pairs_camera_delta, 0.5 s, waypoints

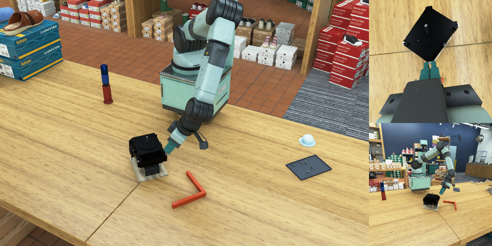R -56 92 1350, -46 59 66, 41 -52 75, 6. Camera 973, 0 -82 -57

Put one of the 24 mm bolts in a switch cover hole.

position x=-1 y=+4 z=+1 grip=-6
